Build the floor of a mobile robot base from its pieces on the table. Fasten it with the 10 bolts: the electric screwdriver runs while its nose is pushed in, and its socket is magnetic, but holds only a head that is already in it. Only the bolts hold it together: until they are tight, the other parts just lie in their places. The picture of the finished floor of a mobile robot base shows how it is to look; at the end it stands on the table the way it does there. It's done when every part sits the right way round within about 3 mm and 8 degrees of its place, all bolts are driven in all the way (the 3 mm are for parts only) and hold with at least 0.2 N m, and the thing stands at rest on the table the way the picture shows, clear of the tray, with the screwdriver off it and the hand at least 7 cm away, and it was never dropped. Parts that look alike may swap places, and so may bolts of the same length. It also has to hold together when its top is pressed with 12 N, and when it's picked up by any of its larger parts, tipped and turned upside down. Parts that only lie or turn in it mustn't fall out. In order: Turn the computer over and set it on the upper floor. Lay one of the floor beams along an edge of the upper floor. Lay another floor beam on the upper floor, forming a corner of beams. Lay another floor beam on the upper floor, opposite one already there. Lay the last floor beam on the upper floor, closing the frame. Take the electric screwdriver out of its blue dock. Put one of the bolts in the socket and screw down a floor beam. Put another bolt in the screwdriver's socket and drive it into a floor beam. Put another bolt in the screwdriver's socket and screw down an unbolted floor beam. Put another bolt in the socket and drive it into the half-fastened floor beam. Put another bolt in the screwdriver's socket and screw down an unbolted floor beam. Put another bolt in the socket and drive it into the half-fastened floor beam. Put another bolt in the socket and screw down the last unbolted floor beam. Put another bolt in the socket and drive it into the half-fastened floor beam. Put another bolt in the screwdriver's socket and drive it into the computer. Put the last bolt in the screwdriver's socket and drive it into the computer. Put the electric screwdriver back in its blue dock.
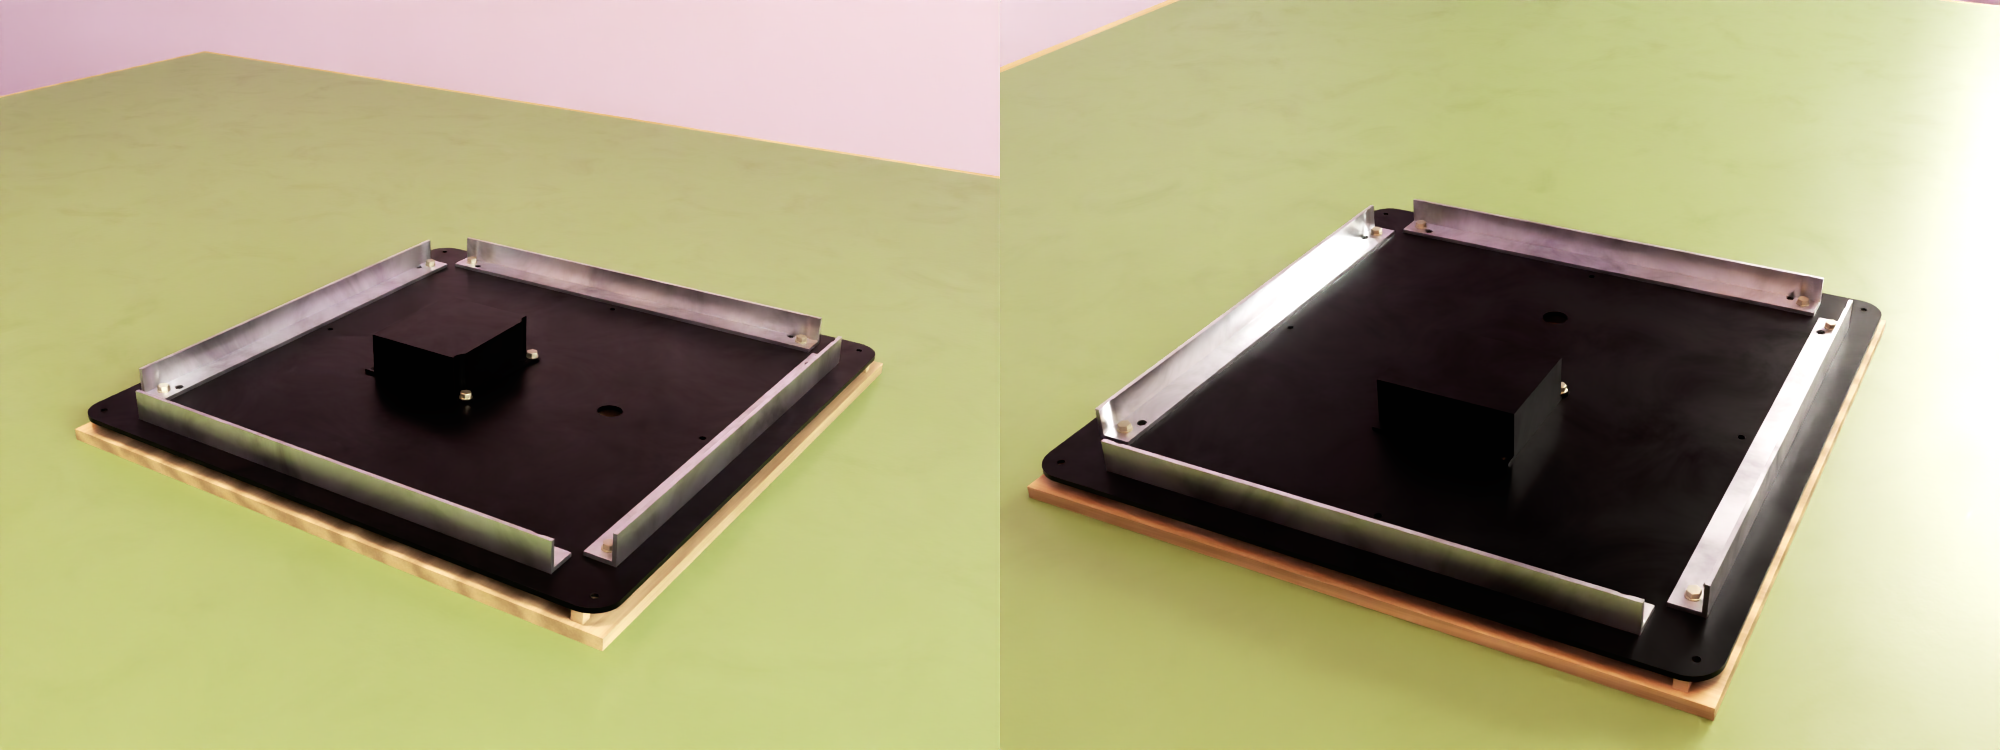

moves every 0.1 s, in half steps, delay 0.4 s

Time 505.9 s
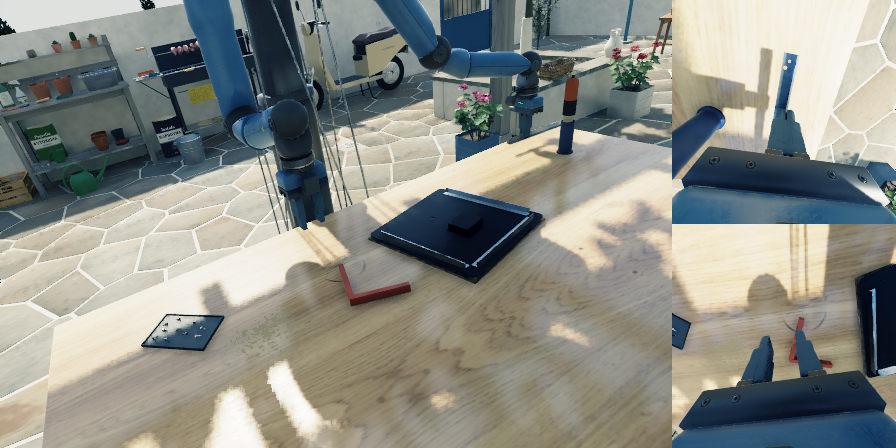C529 R466614452500600501585500552033e426571519 L637636599501600500457500591001e560559585

L430498425498494501500
L429498428500494500500
L428498430500496500500
L429498432498496501500
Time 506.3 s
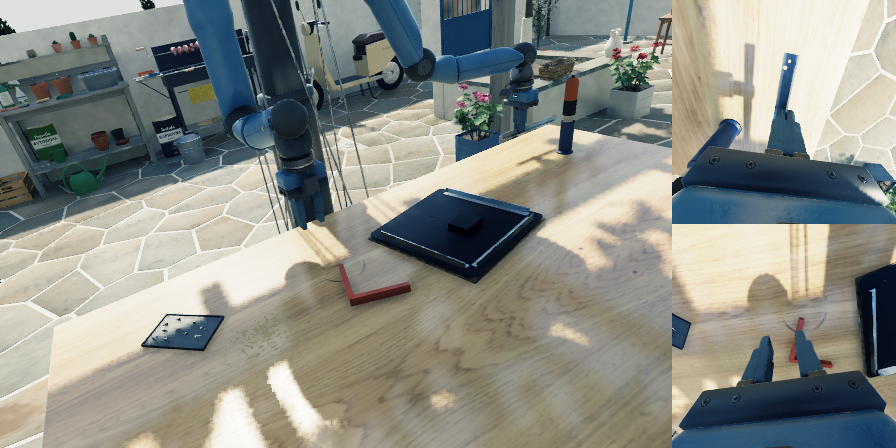C529 R466614452500600501585500552033e426571519 L626631587500600500455500589001e546566579

L429500432498494501500
L427500433498494501500
L425500434499494503500
L424504436501494502500
